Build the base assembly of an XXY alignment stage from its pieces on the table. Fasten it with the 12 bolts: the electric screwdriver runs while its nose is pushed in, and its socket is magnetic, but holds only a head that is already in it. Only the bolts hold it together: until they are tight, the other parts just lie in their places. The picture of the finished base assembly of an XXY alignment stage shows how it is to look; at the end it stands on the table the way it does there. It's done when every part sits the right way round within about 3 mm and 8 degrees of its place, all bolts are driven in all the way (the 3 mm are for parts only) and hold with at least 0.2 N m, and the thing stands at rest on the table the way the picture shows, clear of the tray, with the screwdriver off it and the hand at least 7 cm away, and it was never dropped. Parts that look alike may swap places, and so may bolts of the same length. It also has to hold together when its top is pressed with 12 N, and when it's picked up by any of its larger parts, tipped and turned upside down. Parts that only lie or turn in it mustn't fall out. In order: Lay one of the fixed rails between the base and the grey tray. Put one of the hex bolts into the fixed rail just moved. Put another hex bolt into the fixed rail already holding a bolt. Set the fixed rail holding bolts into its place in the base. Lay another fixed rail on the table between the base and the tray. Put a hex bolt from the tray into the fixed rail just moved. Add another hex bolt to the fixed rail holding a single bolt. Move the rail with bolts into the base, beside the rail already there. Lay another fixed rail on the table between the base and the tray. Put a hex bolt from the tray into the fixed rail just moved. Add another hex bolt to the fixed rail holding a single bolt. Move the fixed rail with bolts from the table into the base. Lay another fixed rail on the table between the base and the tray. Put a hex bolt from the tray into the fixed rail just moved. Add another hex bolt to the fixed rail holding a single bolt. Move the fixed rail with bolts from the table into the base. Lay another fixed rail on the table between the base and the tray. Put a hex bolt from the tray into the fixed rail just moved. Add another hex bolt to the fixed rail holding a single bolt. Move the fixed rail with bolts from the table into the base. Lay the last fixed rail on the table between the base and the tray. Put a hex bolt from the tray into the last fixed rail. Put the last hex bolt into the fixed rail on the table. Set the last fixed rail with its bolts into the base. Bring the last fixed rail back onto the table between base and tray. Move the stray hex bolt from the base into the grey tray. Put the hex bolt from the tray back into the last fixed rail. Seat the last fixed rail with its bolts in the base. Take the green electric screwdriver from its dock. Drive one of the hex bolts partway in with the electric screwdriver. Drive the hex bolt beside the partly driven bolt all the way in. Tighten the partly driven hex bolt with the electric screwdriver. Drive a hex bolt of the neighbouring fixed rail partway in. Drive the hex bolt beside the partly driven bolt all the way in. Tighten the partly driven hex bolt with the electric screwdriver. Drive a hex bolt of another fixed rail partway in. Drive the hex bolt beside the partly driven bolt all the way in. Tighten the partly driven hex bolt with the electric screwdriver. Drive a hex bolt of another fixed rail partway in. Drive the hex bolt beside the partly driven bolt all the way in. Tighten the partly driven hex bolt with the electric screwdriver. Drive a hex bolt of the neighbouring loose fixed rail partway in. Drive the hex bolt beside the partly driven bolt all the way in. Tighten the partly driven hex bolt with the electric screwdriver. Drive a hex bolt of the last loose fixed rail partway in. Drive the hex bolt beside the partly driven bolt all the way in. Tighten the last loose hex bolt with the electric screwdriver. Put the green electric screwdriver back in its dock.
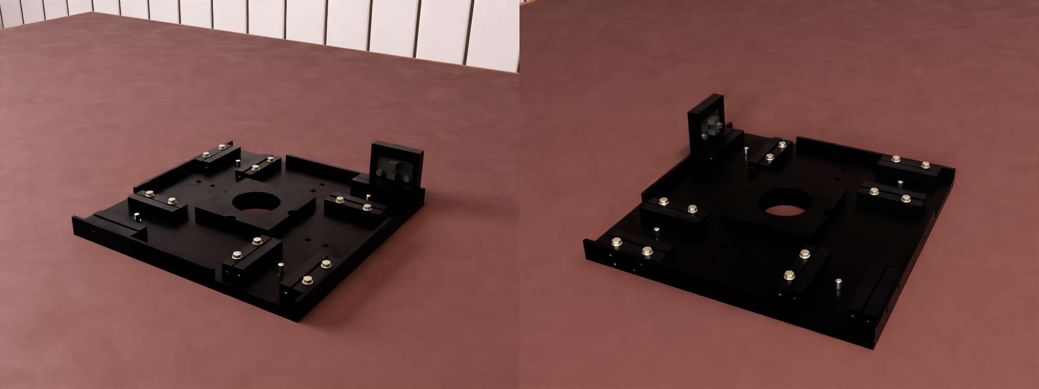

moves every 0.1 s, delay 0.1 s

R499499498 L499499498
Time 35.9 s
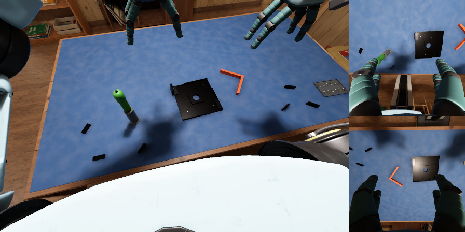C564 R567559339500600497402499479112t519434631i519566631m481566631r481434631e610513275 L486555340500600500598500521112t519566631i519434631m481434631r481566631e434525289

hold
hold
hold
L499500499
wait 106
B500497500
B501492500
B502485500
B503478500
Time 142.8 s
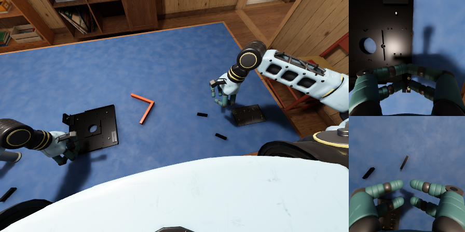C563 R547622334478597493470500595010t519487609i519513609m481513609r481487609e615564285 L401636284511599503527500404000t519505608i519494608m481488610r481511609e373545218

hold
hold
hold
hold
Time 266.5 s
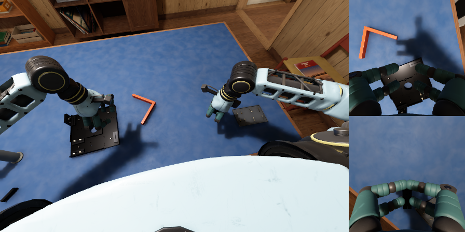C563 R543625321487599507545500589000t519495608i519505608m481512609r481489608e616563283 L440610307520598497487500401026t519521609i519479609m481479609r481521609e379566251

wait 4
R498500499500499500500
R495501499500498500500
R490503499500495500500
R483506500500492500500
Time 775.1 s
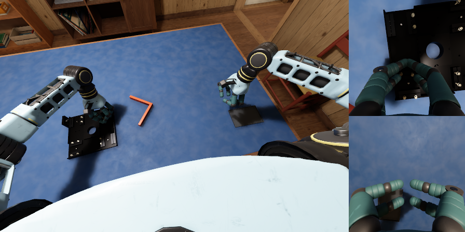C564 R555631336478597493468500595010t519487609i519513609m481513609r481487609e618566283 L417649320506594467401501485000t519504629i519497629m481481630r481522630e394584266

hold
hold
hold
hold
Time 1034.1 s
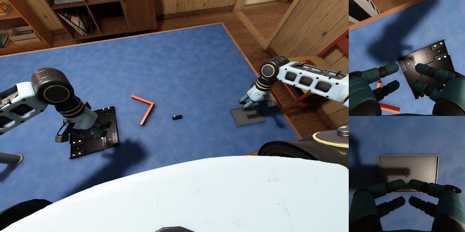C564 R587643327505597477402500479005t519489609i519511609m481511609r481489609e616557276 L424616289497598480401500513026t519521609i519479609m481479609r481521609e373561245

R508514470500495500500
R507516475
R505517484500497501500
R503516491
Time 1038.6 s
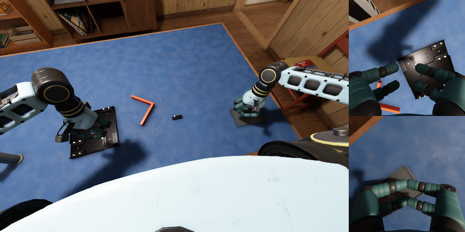C564 R572640321487596477413500549000t519495609i519506609m481505608r481495608e617554274 L424616289497598480401500513026t519521609i519479609m481479609r481521609e373561245

R457501502495538504500
R453500503494533506500e494514511
R449499504493528509500
R444497505492524511500m500493494
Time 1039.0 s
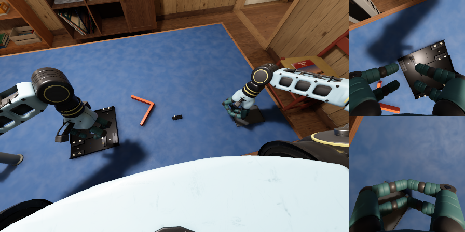C564 R558641323473594479438500578000t519495609i519506609m481505608r481495608e615558277 L424616289497598480401499513026t519521609i519479609m481479609r481521609e373561245

R441497505491521514500
R438498504491519515500
R437500504492518517500
R436502503493518517500
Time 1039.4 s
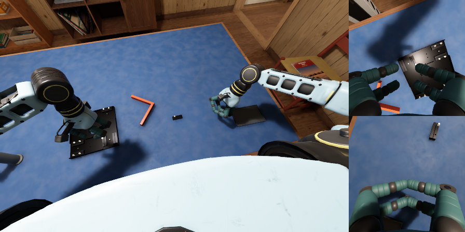C564 R539640325455587478456501590000t519495609i519506609m481505608r481495608e611565282 L424615289497598480401499513026t519521609i519479609m481479609r481521609e373561245

R438503504494518517500
R445502504495516515500
R455502503497514513500
R467501502498510510500
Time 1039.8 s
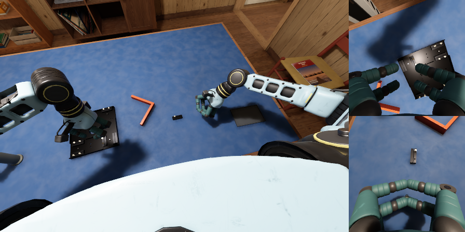C564 R521641327439577482472501596000t519495609i519506609m481505608r481495608e607572285 L424616289497598480401500513026t519521609i519479609m481479609r481521609e373561245

R477501501499507507500
hold
hold
hold
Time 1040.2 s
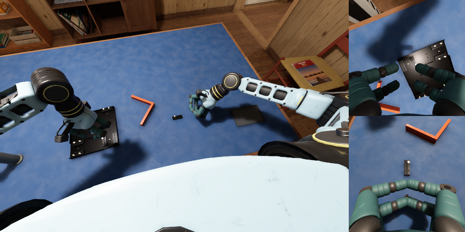C564 R515641327433573485478501598000t519495609i519506609m481505608r481495608e605575285 L424616289497598480401500513026t519521609i519479609m481479609r481521609e373561245

hold
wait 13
R498499499500500501500
R494499498500500503500
R487499497499500506500
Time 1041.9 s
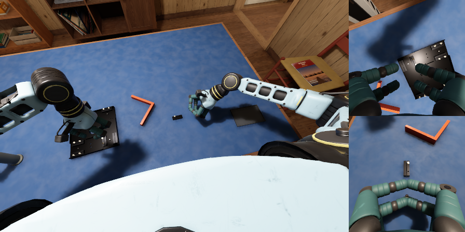C564 R515641327432572485478500598000t519495609i519506609m481505608r481495608e605575285 L424616289497598480401500513026t519521609i519479609m481479609r481521609e373561245

R477499495498500510500
R469499494497500513500
R465501493497500515500
R467503494497500515500
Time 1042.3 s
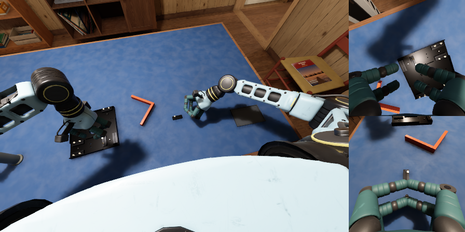C564 R506641326425563483478500598000t519495609i519506609m481505608r481495608e602580285 L424616289497598480401500513026t519521609i519479609m481479609r481521609e373561245

R473506495497500513500
R480509496497501510500
R487509496498501507500
R492507496499500505500
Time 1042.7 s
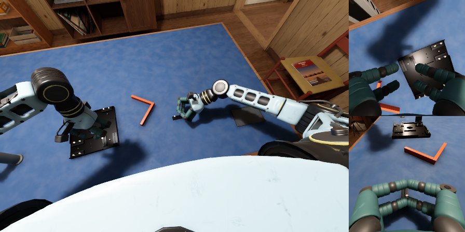C564 R499643325417553481478501598000t519495609i519506609m481505608r481495608e598586285 L424616289497598480401500513026t519521609i519479609m481479609r481521609e373561245

R495505497
R497505498
R498505498
R499504498
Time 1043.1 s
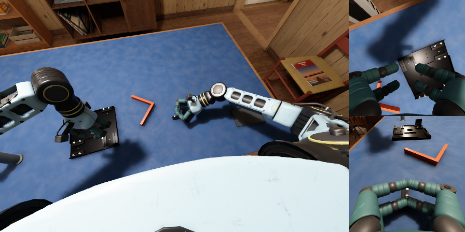C564 R497644324416551481478500598000t519495609i519506609m481505608r481495608e597588285 L424616289497598480401500513026t519521609i519479609m481479609r481521609e373561245

R499503499
R500503499
R499502499
R499502499
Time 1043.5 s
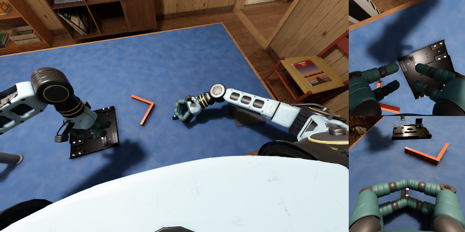C564 R497645324416551481478500597000t519495609i519506609m481505608r481495608e596588285 L424616289497598480401500513026t519521609i519479609m481479609r481521609e373561245

hold
hold
R499501499
R499501499500500501500
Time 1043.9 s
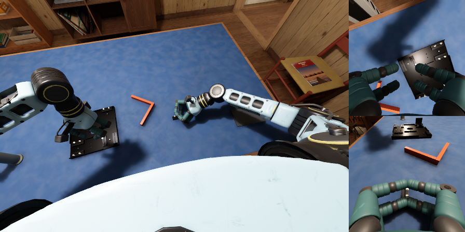C564 R497646324416551481478500598000t519495609i519506609m481505608r481495608e596589285 L424616289497598480401500513026t519521609i519479609m481479609r481521609e373561245

R499501499500500503500t500505497i500492494m500494496r500505496e498500501
R499500499499500505500t500503498i500495496m500497498r500502498
R500499499498500509500t500502499i500496498m500498499r500501499
R501499499497500513500i500496497
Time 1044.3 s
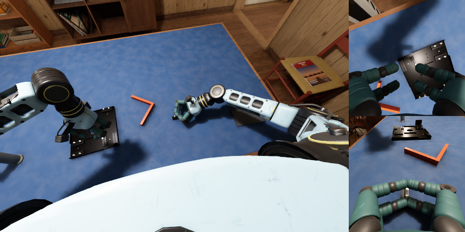C564 R496646324414547480478500597000t519495609i519506609m481505608r481495607e595589285 L424616289497598480401500513026t519521609i519479609m481479609r481521609e373561245

R502499500496500515500t500503498i500495497r500502499
R503499499496501517500i500494496m500498498r500503498
R503499500496501517500t500504497m500497498
R503499500496501518500i500493495m500496497r500504497
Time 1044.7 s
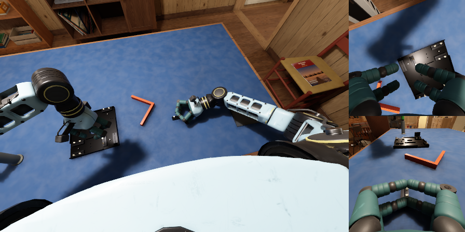C564 R497645324408532479478501598000t519495609i519506609m481505608r481495608e593593281 L424616289497598480401500513026t519521609i519479609m481479609r481521609e373561245

R503499500496500518500
R503500500497500516500t500505496i500492494m500495496r500505496
R502500500498500511500m500494496r500506496
Ri500491493m500494495
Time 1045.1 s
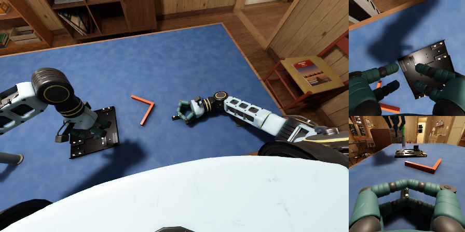C564 R498645324404515478478500598000t519495609i519506609m481505608r481495607e589598279 L424616289497598480401500513026t519521609i519479609m481479609r481521609e373561245

R501500499t500506496m500493495r500507495
hold
Ri500491493
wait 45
Rt500504497i500493494m500495496r500505496 L503500501500501500500
Rt500498499i500499498m500501499r500499499 L508502503500503500500
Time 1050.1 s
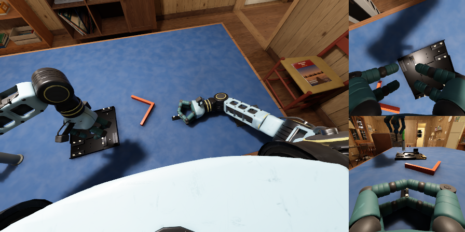C564 R498645324403513478478500598000t519495609i519506609m481505608r481495608e589598279 L424616289497598480401500513026t519521609i519479609m481479609r481521609e373561245

Rt500493500i500506500m500507501r500493501 L516504507501507500500
Rt500493500i500507500m500508501r500492501 L526507512501512500500
Rm500508502r500491503 L537511516502517500500
Rm500504501r500492503 L547514519502521500500
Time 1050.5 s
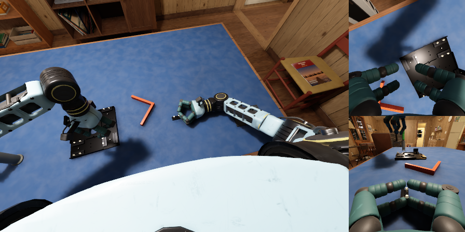C564 R498645324403513478478500598006t519489609i519511609m481510608r481490608e589598279 L429617292495598480402500520026t519521609i519479609m481479609r481521609e376564253

R502499499r500494502 L554516520502523499500
R503498499 L558517521502525499500
R505496499 L559518521502526499500
R507494500 L559517522503526499500
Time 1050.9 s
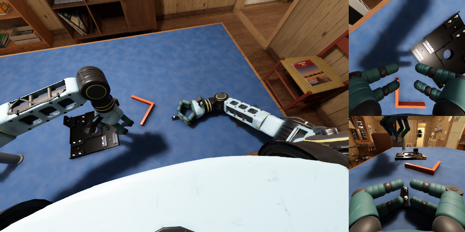C564 R498644324403513478478500598009t519487609i519513609m481513609r481485609e589598279 L445622298491598483410500544026t519521609i519479609m481479609r481521609e388570268

R511488501r500501500 L558517522503526498500
R515483502500500499500r500502500 L558517522503526498500
R518475503501500496500r500503499 L559517522502526498500
R522470504502499492500 L559518523502526498500
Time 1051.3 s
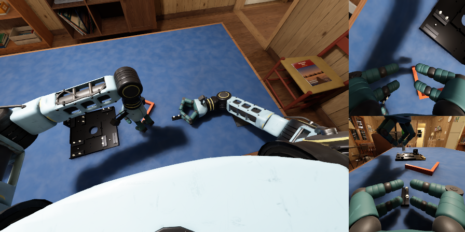C564 R502641325403514478478500598009t519487609i519513609m481513609r481485610e593595278 L463628305488599487425500567026t519521609i519479609m481479609r481521609e403574279

R527467505504498485500 L559518524502526498500e556501526
R531467505506498477500r500501500 L558517524503526497500
R536472505508497470500 L558517524503526497500
R539478505509497464500 L557517524503526497500
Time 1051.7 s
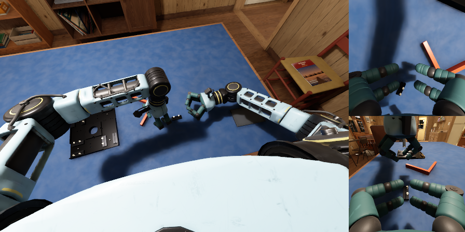C564 R510632326408531478477500597009t519487609i519513609m481513609r481487609e604582279 L481634313487599491447500585026t519521609i519479609m481479609r481521609e421574286

R542484505511496460500 L553516522502524497500
R543488505512496458500 L547514520502522498500
R543490506513496457500 L537511515502517498500
R543492506513497457500 L527508511502512498500
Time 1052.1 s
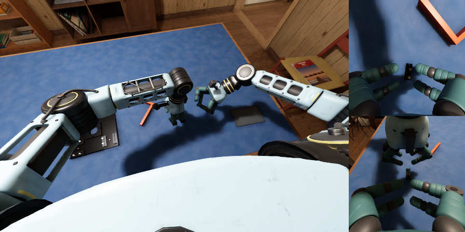C564 R524628328429568480473500596009t519487609i519513609m481513609r481487609e610568281 L497639320487599495469501595026t519521609i519479609m481479609r481521609e438574289

R544493507513498460500 L517505506502508498500
R546494508512498464500
R545495509509498472500 L503501501
R543497508506498479500
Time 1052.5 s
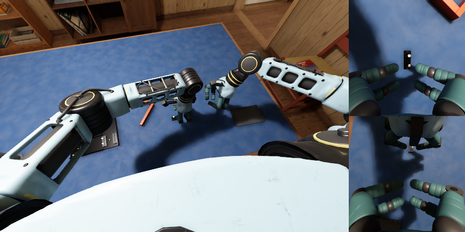C564 R538627330463592489470499595009t519487609i519513609m481513609r481487609e612562281 L503641322488599498478500598026t519521609i519479609m481479609r481521609e442574288

R535498507504499487500
R526499505
R516499502
hold
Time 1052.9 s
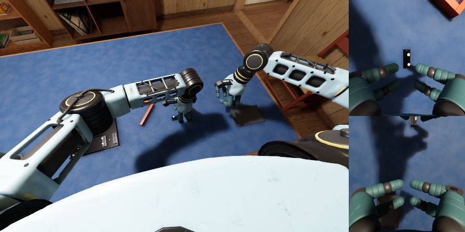C564 R550627333477597493469499595009t519487609i519513609m481513609r481487609e613559279 L503641322488599498478499598026t519521609i519479609m481479609r481521609e442574288

hold
R500499499
hold
hold
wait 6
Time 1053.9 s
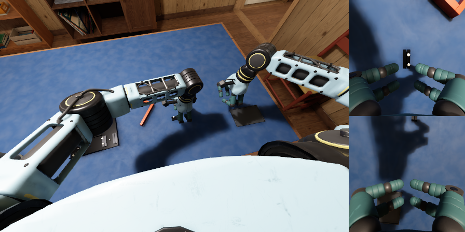C564 R551627333477597493469500595009t519487609i519513609m481513609r481487609e613559279 L503641322489599498478499598026t519521609i519479609m481479609r481521609e442574288

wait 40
L497501498
L493503497
L487508496
L482511495
L480515494
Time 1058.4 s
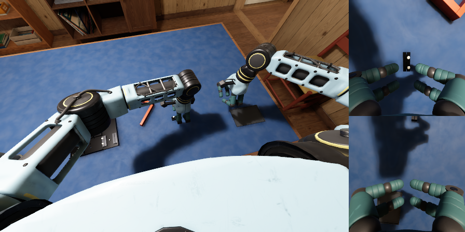C564 R551627333477597493469500595009t519487609i519513609m481513609r481487609e613559279 L500643322489599498478499598026t519521609i519479609m481479609r481521609e439575288

L480517494
L485518495
L490516496
L494514497
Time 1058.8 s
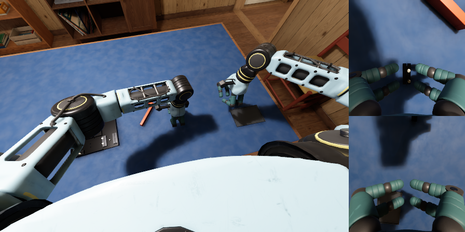C564 R551627333477597493469500595009t519487609i519513609m481513609r481487609e614559279 L495648320489599498478499598026t519521609i519479609m481479609r481521609e435578287

L497511498
L499508498
hold
hold
